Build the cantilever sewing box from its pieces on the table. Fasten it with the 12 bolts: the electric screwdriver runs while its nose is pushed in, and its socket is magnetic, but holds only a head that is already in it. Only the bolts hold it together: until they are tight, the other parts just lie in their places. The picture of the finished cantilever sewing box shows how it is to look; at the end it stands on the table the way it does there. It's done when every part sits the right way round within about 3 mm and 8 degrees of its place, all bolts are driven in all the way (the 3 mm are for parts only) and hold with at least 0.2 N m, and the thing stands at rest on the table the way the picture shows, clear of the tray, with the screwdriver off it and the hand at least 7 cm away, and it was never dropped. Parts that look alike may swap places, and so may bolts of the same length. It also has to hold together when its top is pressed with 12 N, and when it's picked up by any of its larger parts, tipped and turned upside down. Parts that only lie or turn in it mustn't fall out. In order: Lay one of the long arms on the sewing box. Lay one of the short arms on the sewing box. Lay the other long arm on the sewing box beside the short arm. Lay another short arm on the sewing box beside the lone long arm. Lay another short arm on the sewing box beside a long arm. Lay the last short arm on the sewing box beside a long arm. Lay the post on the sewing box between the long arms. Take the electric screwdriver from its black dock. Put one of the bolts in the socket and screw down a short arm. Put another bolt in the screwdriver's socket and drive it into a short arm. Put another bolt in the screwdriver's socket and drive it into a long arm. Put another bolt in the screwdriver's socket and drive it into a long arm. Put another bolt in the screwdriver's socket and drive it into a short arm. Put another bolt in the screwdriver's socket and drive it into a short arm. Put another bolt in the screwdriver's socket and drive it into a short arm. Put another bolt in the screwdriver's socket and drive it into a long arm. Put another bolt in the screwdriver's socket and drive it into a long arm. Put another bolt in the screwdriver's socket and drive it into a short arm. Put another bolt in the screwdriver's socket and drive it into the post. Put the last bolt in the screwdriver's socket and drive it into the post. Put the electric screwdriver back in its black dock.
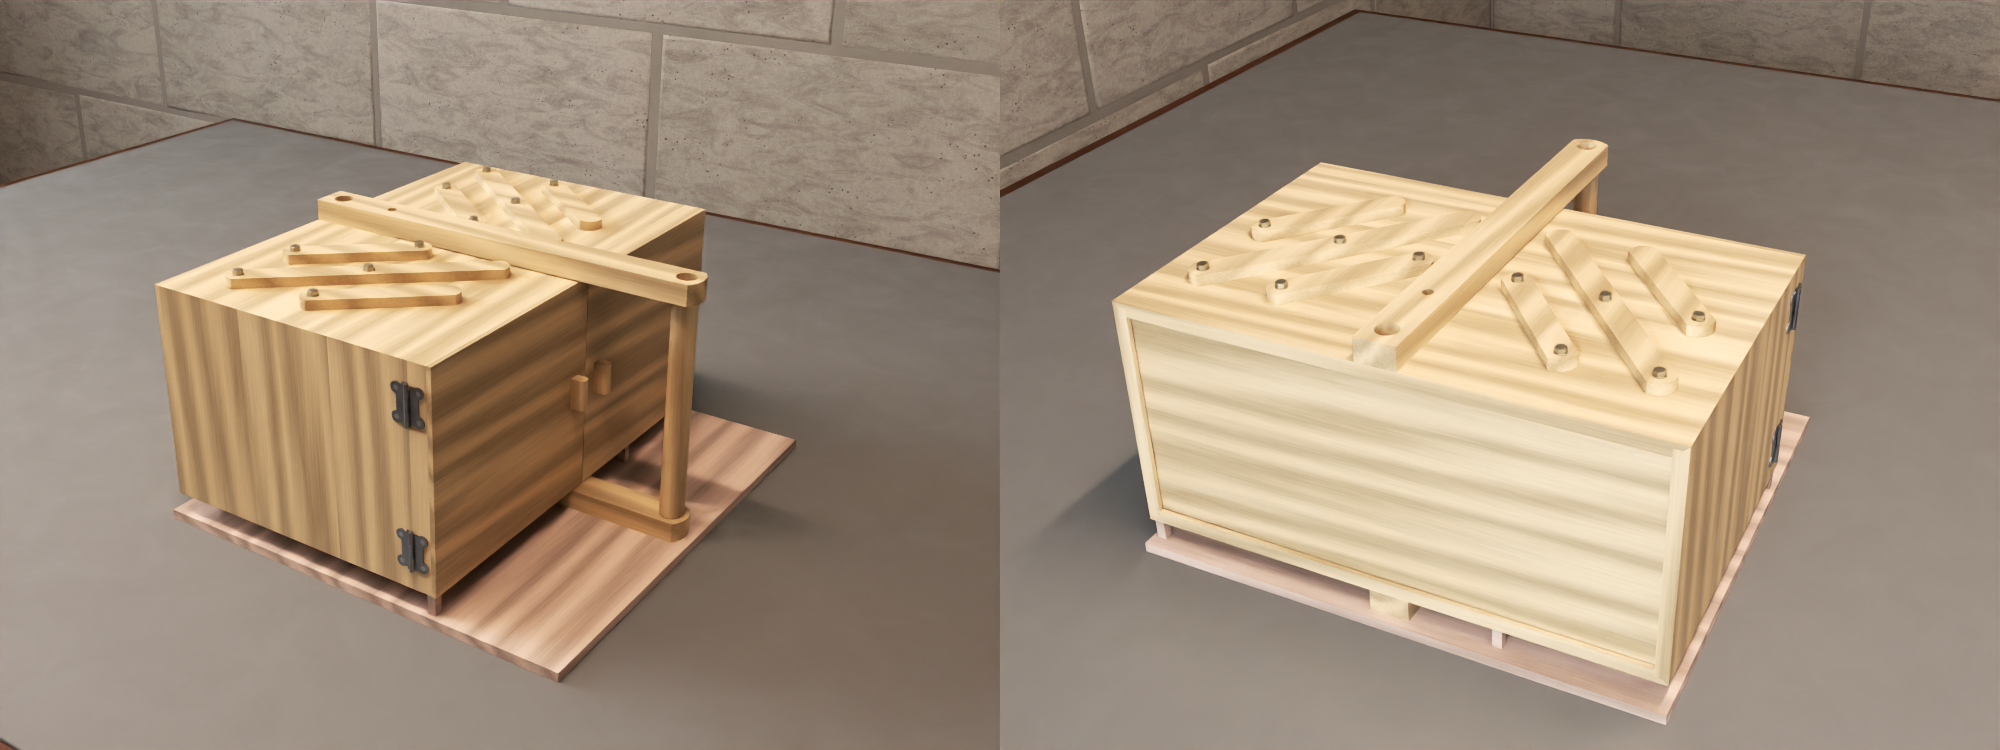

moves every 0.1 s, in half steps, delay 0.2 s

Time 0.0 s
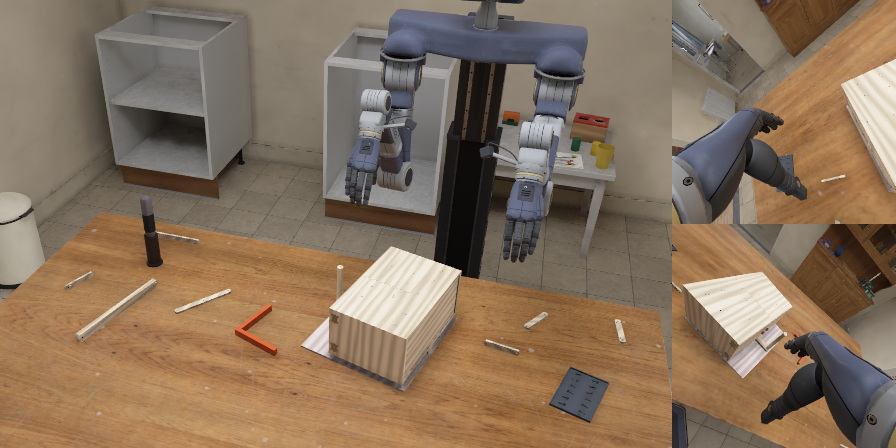C532 R527739667500600500473500404096t515488623i521606624m504606625r487607622l472604602e549755722 L603723585500600500527500596096t515512623i521394624m504394625r487393622l472396602e633732653

R501500502 L501498502
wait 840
B501495500
B504485500
B507474500
B510463500
B513453500
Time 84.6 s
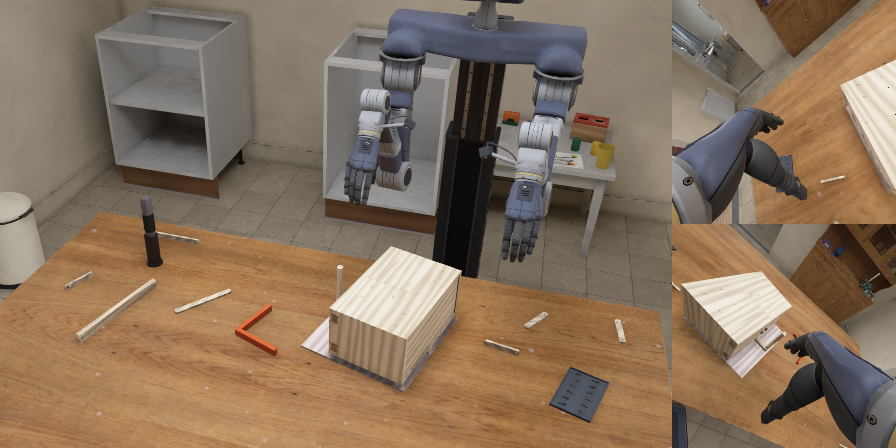C532 R525738667499600500473500404096t515488623i521606624m504606625r487607622l472604602e546755722 L602723585499600500527500596096t515512623i521394624m504394625r487393622l472396602e630732653

R493500504 B514446500
B515442500
B516440500
B516441500
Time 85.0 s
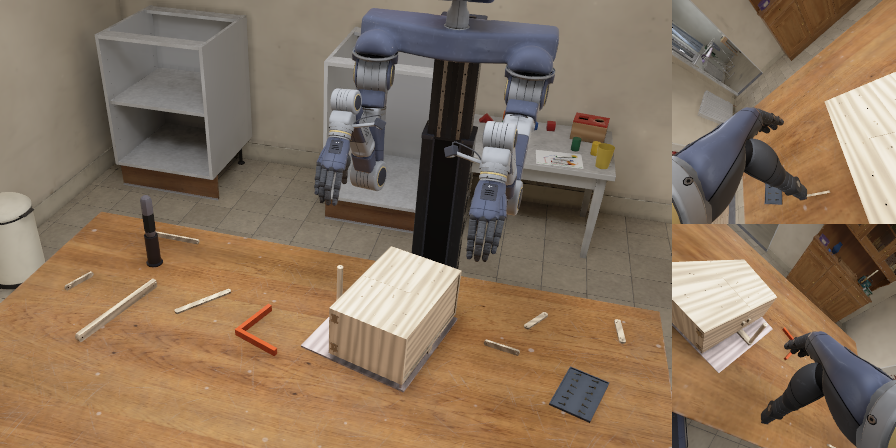C532 R503739667500600500473500404096t515488623i521606624m504606625r487607622l472604602e526755722 L580723586500600500527500596096t515512623i521394624m504394625r487393622l472396602e609731653

B515444500
B513449500
B511456499
B509465499
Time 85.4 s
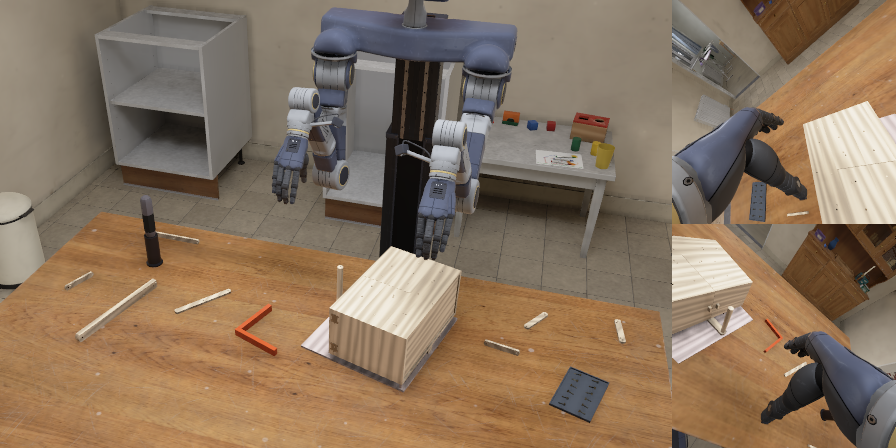C532 R473739668500600500473500404096t515488623i521606624m504606625r487607622l472604602e493755722 L549723586500600500527500596096t515512623i521394624m504394625r487393622l472396602e577732654

B507476500
B504489501
hold
L510500501
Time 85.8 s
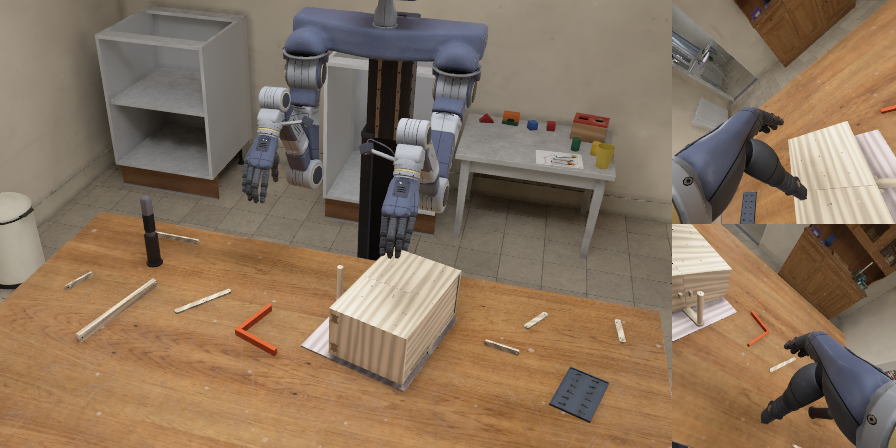C532 R458739668500600500473500404096t515488623i521606624m504606625r487607622l472604602e481755723 L534722587500600500527500596096t515512623i521394624m504394625r487393622l472396602e565732654

hold
hold
hold
hold
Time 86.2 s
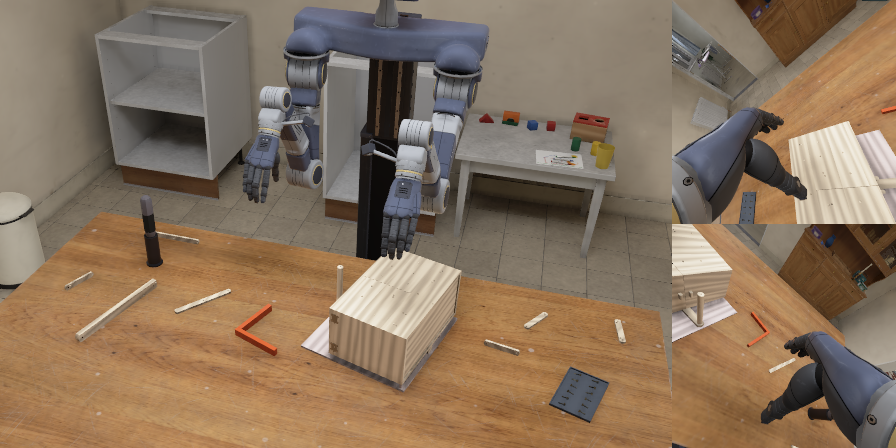C532 R460738668500600500473500404096t515488623i521606624m504606625r487607622l472604602e482755722 L537723586500600500527500596096t515512623i521394624m504394625r487393622l472396602e565732654

hold
hold
hold
hold
